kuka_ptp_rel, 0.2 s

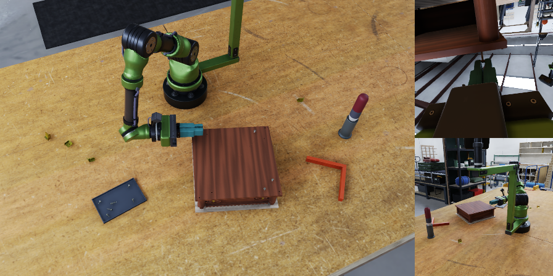R joints 50 42 -4 124 18 121 -32, 275 -60 128, 34 94 -4, -94 34 -3, 6. Camera 943 -341 1097, -53 24 -81, 41 91 1

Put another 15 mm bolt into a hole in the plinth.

PTP_REL {A1 -1.05, A2 -0.21, A3 -0.11, A4 2.01, A5 1.68, A6 -1.59, A7 -0.53}
GRIP(0.0)
